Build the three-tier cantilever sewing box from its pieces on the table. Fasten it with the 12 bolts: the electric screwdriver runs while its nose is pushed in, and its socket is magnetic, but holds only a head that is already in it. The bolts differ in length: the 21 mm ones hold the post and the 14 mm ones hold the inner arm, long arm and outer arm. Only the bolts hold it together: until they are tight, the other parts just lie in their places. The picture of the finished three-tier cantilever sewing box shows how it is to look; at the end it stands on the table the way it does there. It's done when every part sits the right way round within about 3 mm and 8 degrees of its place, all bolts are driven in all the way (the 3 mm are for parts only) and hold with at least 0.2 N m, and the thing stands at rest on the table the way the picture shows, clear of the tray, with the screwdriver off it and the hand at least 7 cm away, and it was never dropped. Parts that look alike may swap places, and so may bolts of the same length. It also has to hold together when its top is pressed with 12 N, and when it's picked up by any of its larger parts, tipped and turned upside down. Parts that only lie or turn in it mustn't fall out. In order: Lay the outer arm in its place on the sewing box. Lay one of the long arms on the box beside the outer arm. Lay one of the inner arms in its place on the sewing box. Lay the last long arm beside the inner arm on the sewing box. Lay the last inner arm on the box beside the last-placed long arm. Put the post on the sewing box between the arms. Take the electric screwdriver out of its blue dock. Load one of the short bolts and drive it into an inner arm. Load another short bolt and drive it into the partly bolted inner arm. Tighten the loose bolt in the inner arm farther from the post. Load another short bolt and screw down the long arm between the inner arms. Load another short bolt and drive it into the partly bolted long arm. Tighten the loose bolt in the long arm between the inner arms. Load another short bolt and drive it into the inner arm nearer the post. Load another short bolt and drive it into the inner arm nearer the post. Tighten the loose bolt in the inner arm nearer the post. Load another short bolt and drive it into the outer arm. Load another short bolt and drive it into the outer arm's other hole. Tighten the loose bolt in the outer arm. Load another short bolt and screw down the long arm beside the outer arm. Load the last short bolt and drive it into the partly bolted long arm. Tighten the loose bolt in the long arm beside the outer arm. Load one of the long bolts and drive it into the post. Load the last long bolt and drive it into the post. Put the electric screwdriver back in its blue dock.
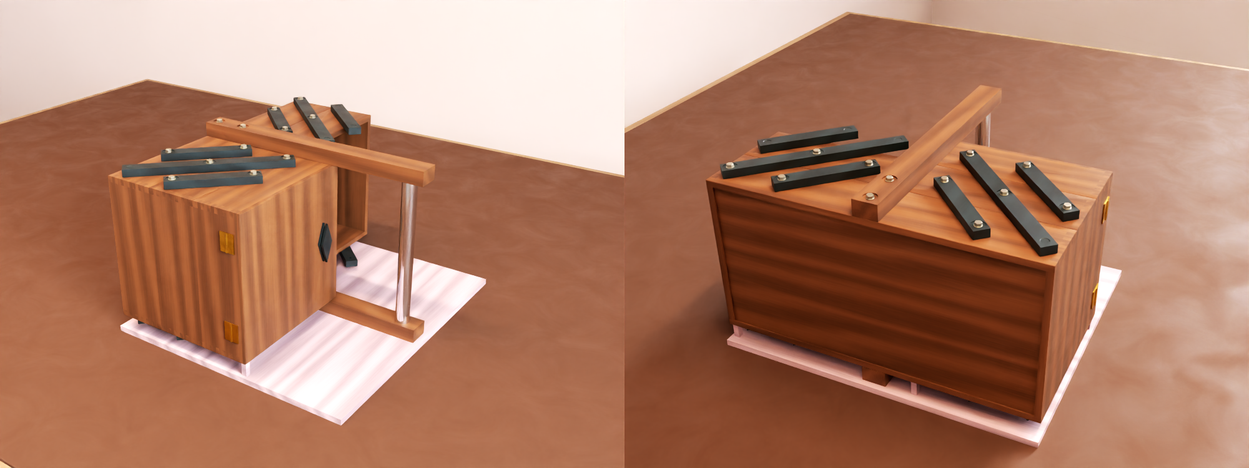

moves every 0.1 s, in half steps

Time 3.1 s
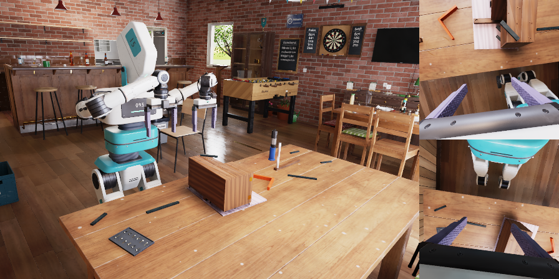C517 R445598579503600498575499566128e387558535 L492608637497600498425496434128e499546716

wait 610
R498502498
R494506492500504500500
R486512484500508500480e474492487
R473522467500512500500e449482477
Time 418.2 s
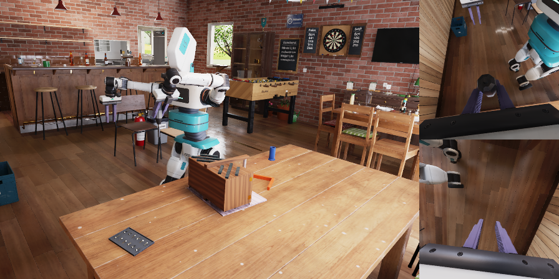C517 R332620710487599511428499431036e335564780 L429585623466582545577497564034e512540635

B572500500
R500500498 L502498500 B571500500
R502500498 B570499499
R500500502 L500498502 B568499499
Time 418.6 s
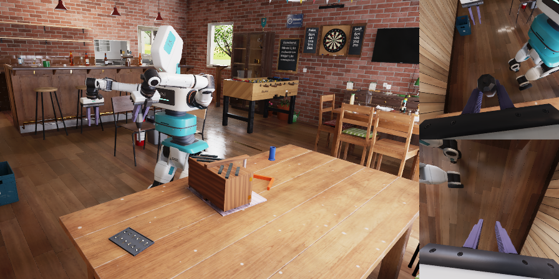C517 R312620686487599511428499431036e315564756 L409585598466582545577497564034e492540611

B565500499
R502500500 L502498500 B561501500
B557500500
B553500500
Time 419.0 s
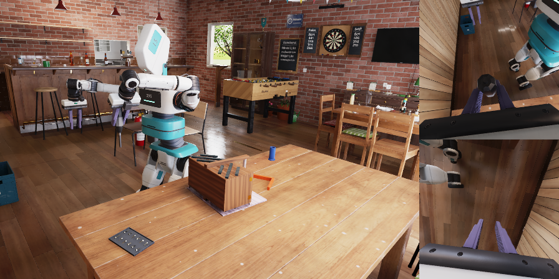C517 R295620665487599512427499431036e298564735 L392585577466582545577497563034e474540590

L500496502 B549500499
B544500499
B538500500
B532500500
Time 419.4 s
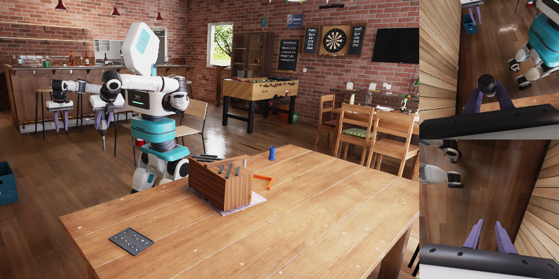C517 R282620650488599512427499431036e286564720 L379585562466582545577497563034e462540575

B526500500
B519500500
B513500500
B507500500
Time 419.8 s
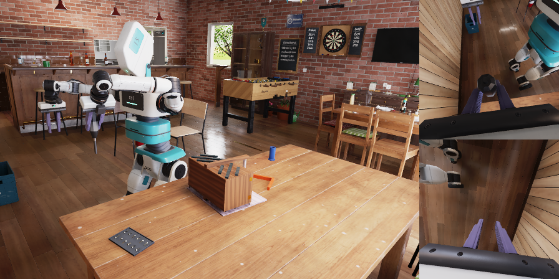C517 R276620643488599512427499431036e280564713 L373585555466582545577497563034e456540568

B502500502
R502500496 L506496500500498500500 B502500507
R504498486500496500500 L516496498500496500500 B504500515
R507500474500494500500 L524498491500494500500 B507500523
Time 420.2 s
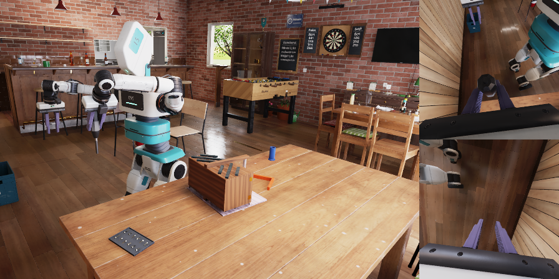C517 R277620638487599511430499429036e279564708 L376585554464583544575497566034e459540568

R511500470500494500500 L530500489500494500500 B510500530
R513500470500494500500 L532498493500494500500 B512500536
R511500472500494500500 L530498497500494500500 B514501543
R513500474500494500500 L530498497500496500500 B515501550
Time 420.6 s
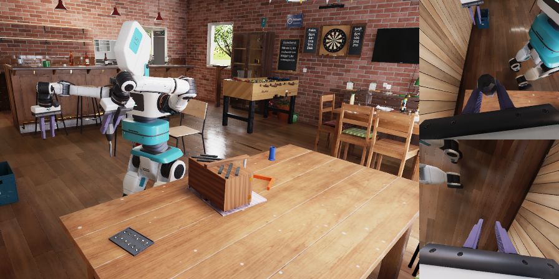C517 R283620614486599509441499419036e276564683 L394585546458583538564497577034e476541572

R515500474500494502500 L530498497500496500500 B517501556
R515500476500494502500e509490478 L528498499502494500500 B519501561
R513500480500494500500 L524496501500494500500 B520501565
R512498482 L522498503500496500500 B521501570
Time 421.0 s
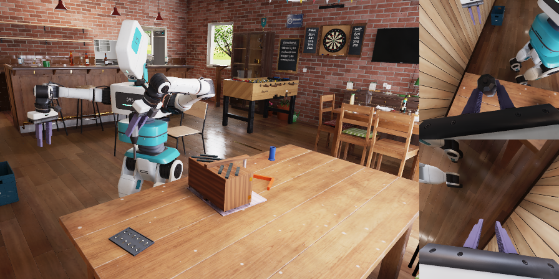C517 R298620580484598506461499408036e276562647 L421585539450582527545497589034e496542581

R514500486498496500500 L522498505500496500500 B523501574
R514500486498496500500 L520498505 B524502577
R512500488500496500500 L516498504500498500500 B524502579
R510500492500496500500 L514498504500498500500 B525502581
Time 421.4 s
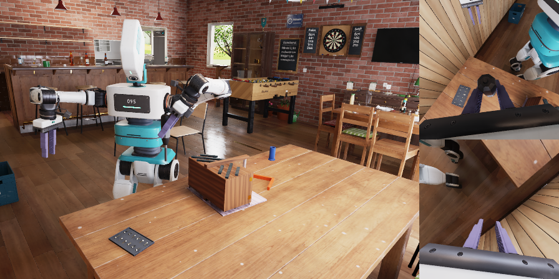C517 R323620546483599502486499401036e286562606 L453585538445582514521497598034e516543598

R508498496 L510496506500498500500 B525502583
R506500496 L506496504500498500500 B525502583
R506500498 L506498504 B525502583
R502500500 L502498502 B525502582
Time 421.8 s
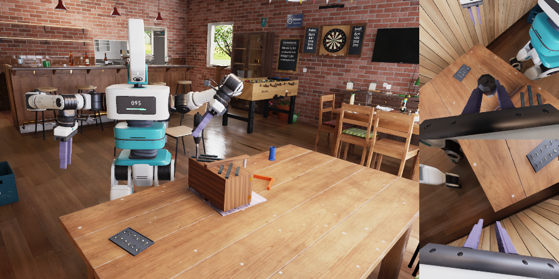C517 R357620518483599497513499401036e306562567 L485585546443582498494498600034e529544619

R498500502 B525502581
R494500502 L496498498 B524502578
R492498502 L494498494500502500500 B523501575
R488498502498502500500 L492498492 B522501572
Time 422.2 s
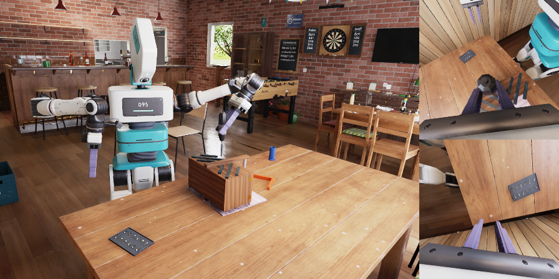C517 R392620501484599493536499407036e331562536 L510585557445582485471498596034e536544640

R486500502 L490496490500502500500 B521501568
R486500502500504500500 L490496490500504500500 B519501564
R482500502 L490498488 B518501558
R478500501500504500500 L488498484500504500500 B516501552
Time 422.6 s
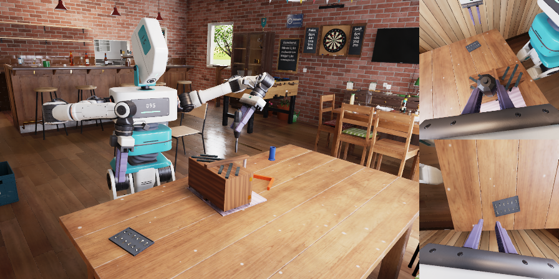C517 R420620494486598490552499414036e354562516 L527585569448582476455497589034e537543655

R476500499500506500500 L489496480500506500500 B514501546
R474498497500506500500 L489496478500506500500 B512501540
R472498497500506498500 L489496476500504500500 B510500533
R470500497500506498500 L487498474500506500500 B508500526
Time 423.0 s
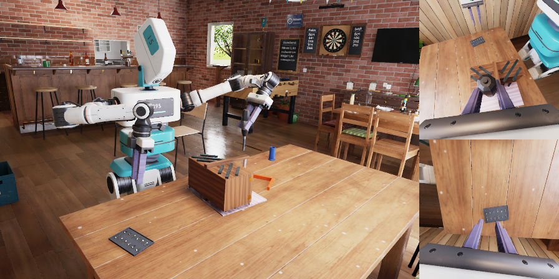C517 R436620491487599489558499419036e367563506 L536585575450582472447497585034e537542661

R468500495500506500500 L485498474500506498500 B506500519
R468500495500506500500 L487498474500506498500 B504500512
R468500495500506500500 L487498472500506500500
R470500497500506500500 L487496472500506500500e493492466
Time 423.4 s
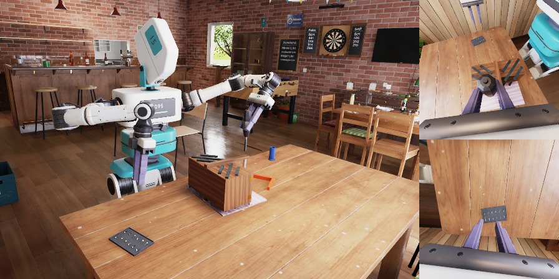C517 R436620489487599489558498419036e367563503 L536585573450582472448497585034e537541657

R476500497 L489496478500506500500
R486500498500502500500 L492496488
R494498500
hold
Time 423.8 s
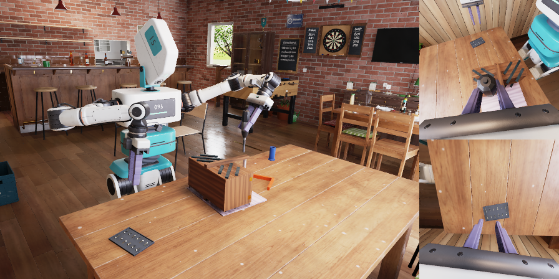C517 R432620489487599489556498417036e364564504 L534585570450582474450497587034e536540653

hold
L500498500
hold
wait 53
R500502498500504500500 L494496496500498500500
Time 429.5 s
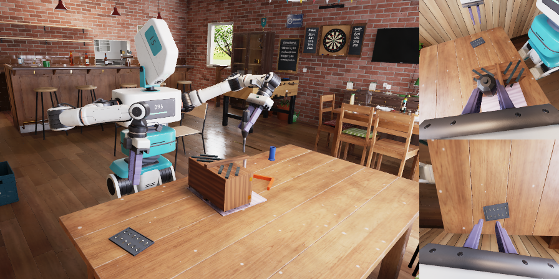C517 R432620489487599489556498417036e364564504 L534585570450582474450497587034e536540653

R500506496500512498497 L486494490500496500500
R500512494498522498507 L473490477500492500500
R500518492496534496490 L459488465500486500500
R502524490496544494500 L445484453500482498500
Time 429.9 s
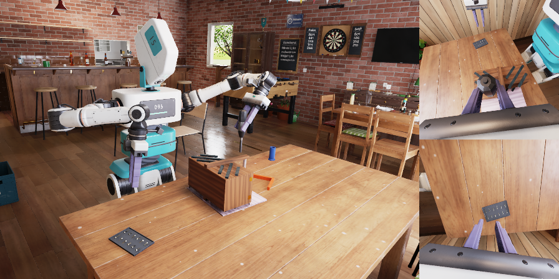C517 R432622487487599490542497409033e364565504 L529584564452583471445497583034e535539653

R504526486496552494500 L435480444500478498500
R502528484496556494500 L430476438500478500500
R504530486496556494497 L428478436500478502500
R504530486496554494500 L426478438500476502500e471462475
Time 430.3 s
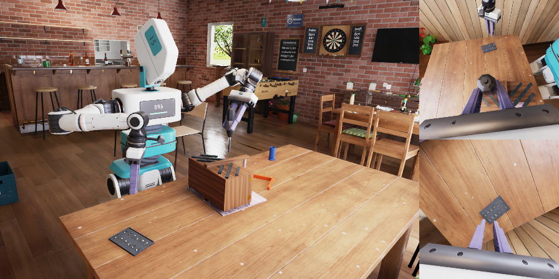C517 R432628484488599493502493400023e364568504 L514580551457583464432497573034e531533649

R504530486496554494496 L426478442498476500500
R502528486496556494500 L433480450498480500500
R502528488496556494497 L445484459498484500500
R502530486498556496500e500506500 L463488471498488502500
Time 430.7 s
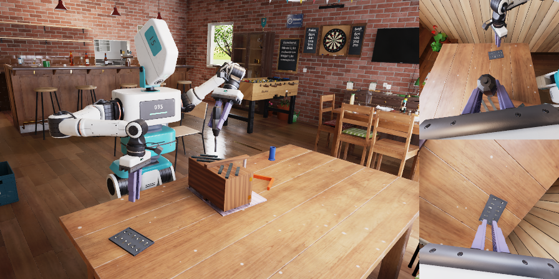C517 R432635481490599495460492409016e364571503 L499576538464583457421497561034e525525644

R504530486498556496496 L476490483500492502500
R504528486496556496500 L490492492
R504528486496556494500 L498496496498498500500
R504528484498556494500 L500498500
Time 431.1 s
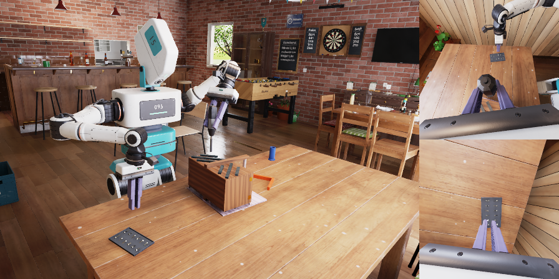C517 R432641478492600498426492434012e365573503 L496575536465582456419497558034e523523643

R502530484498556496500
R502530484498556496500
R502530486498556496503
R502528486498556496500
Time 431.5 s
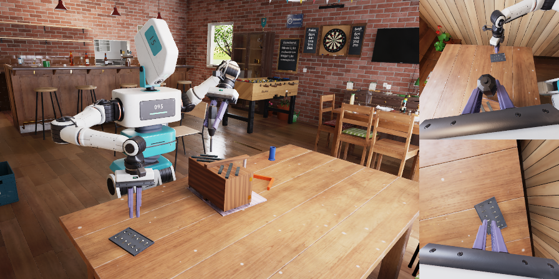C517 R432648476494600500405495471012e366576503 L496575536465582455419497558034e523523643

R504530486500556496500
R504528486500556496495
R504528486500556496500
R504528486498556498500e508506500
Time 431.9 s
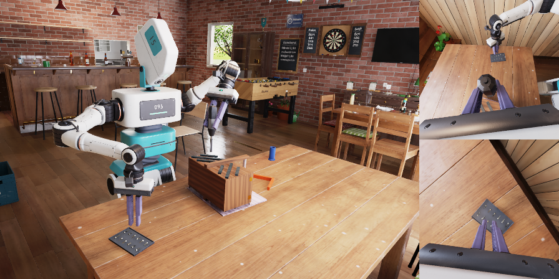C517 R433654473498600502401497513015e367579503 L496575536465582455419497558034e523523643

R502530486498556498504
R502528484500554498500
R502530486500554496500
R502528490500546498500
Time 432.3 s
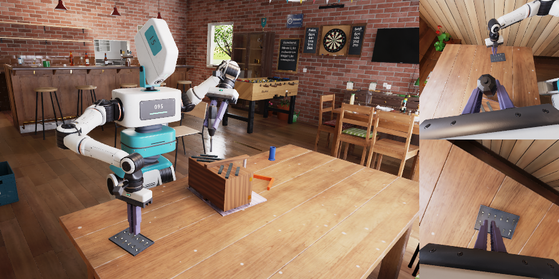C517 R434661471501600503415499553009e369581503 L496575536465582455419497558034e523523643

R502524492500536498500
R502516494500524498500
R500512496500514500500
R500506500
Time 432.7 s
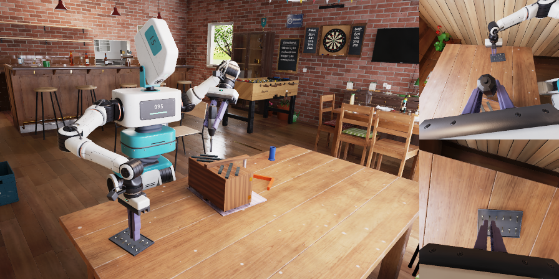C517 R434665470502600503427499569009e370584504 L496575536465582455419497558034e523523643

R500502500
hold
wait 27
R500502500
R500504500500498500500
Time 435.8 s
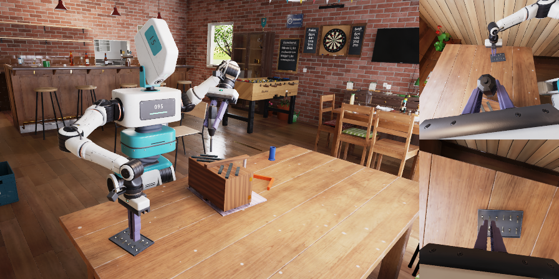C517 R434666470502600503427499569009e371584504 L496575536465582455419497558034e523523643

R498508502500494500500
R498512502500490500500
R498516500500488500500
R500516500500490500500
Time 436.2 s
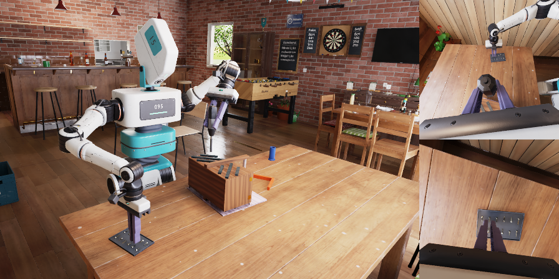C517 R434668470502600503423499564009e371585504 L496575536465582455419497558034e523523643

R500516502500490500500
R500516502500492498500
R500514500500494498500
R498512500
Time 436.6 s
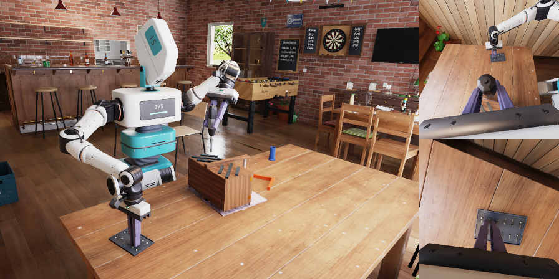C517 R434672470502600503419500559009e371586504 L496575536465582455419497558034e523523643

R500512502
R500510500
R500506500500500500503
R500504500500500500503
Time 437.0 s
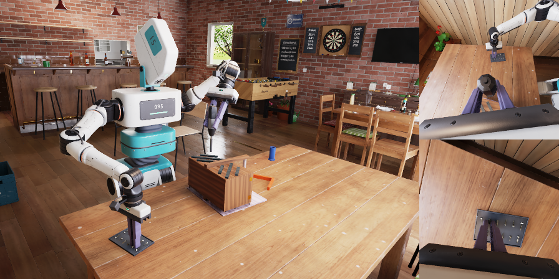C517 R434673470502600503419500559009e371587504 L496575536465582455419497558034e523523643

R500504500500500500503
R500504500500500500503
R500504500500500500503
R498504500500500500495
hold
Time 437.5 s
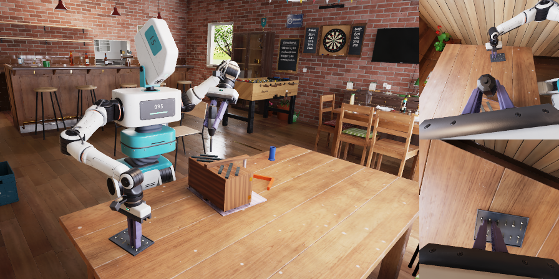C517 R434673470502600503419500559012e371587504 L496575536465582455419497558034e523523643

hold
hold
hold
R500504500500500500495
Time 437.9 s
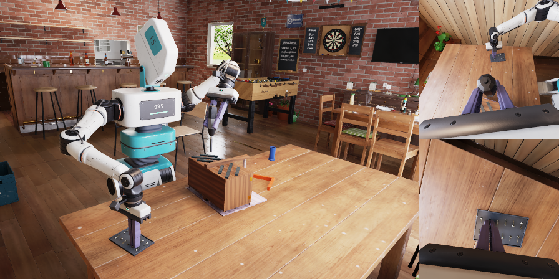C517 R434673470502600503419500559004e371587504 L496575536465582455419497558034e523523643

hold
hold
hold
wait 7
Re496542510
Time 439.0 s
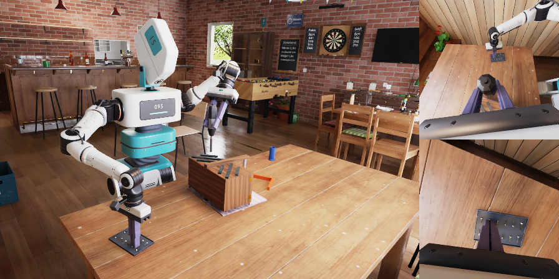C517 R434673470502600503419500559002e371587504 L496575536465582455419497558034e523523643

hold
hold
hold
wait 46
R498498500
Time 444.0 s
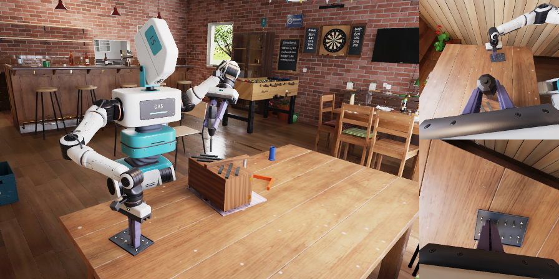C517 R434673470502600503419500559002e371592505 L496575536465582455419497558034e523523643

R498490500
R502474502500498498500
R506458506500494496500
R514454514502486492500
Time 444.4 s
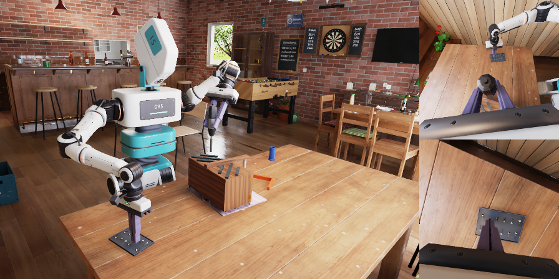C517 R435667471504600503417502556002e369590505 L496575536465582455419497558034e523523643

R523454523502476486500
R531458531503466480500
R539466541503458474500
R543472547501454470500
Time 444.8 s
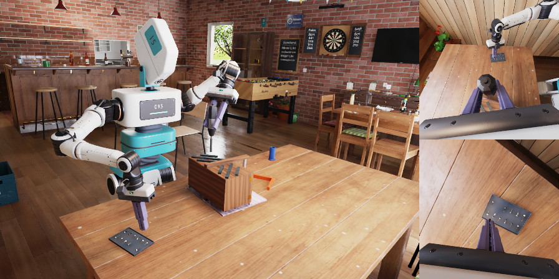C517 R442659478519598508406515531002e364588505 L496575536465582455419497558034e523523643

R543472549497452470500
R543472551495452468500
R543472549493454468500
R543470549491454468500
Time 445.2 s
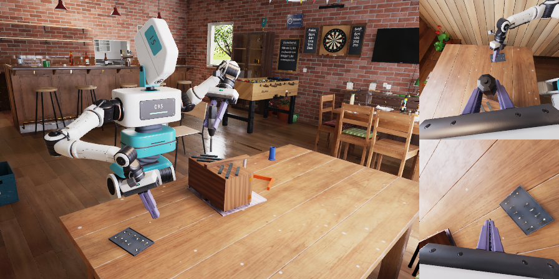C517 R452653488537592513408538496002e357589507 L496575536465582455419497558034e523523643

R545468549489456466500
R545470547487458466500
R545468545485458466500
R543468545481460465500
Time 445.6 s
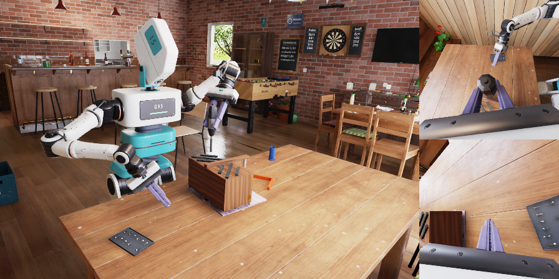C517 R462647498555582518427557463002e353591508 L496575536465582455419497558034e523523643

R541468545479462463500
R541468547477462463500
R539468547475464463500
R539468547473466461500
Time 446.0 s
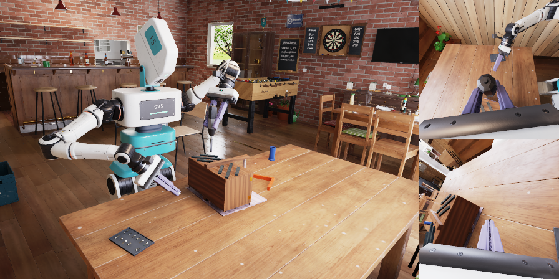C517 R472639508570568522458564435002e349594510 L496575536465582455419497558034e523523643

R539466547473468461500
R541464545471472461500e498514504
R543466545469474461500
R543466545467476461500
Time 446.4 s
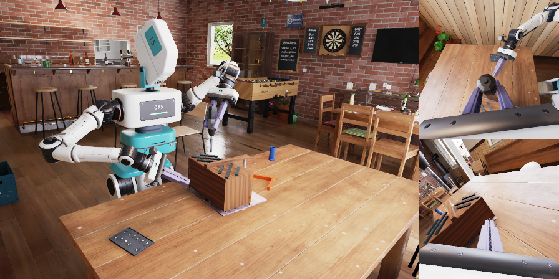C517 R481632517582551524492554416002e349597511 L496575536465582455419497558034e523523643

R541464547465478459500
R539464547465480459500
R537464547463482459500
R537466545463486461500
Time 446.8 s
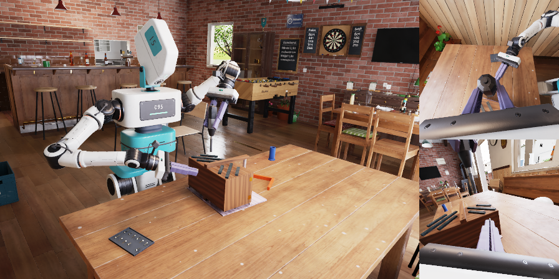C517 R490623527592531526517527405002e351605513 L496575536465582455419497558034e523523643

R537466543465488463500
R539472539471492467500
R541480533477494473500
R541490525484496484500 L500502500
